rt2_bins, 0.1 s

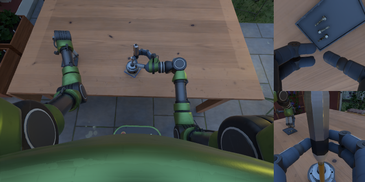R 544 17 207, 62 78 -12, 79 -62 4, 22, tips 0 -19 143, 12 20 146, -12 19 145. L 643 470 47, 1 -1 -100, 61 79 0, 10, tips 0 14 129, 12 -13 131, -12 -13 131. Base. Camera 90 3 825, 36 1 -93, 3 -100 0

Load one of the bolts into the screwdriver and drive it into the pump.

0 127 128 127 128 128 128 240 128 128 128 128 128 128 128 128 128 128 128 128 128 128 128 234 128 128 128 128 128 128 128 128 128 128 128 128
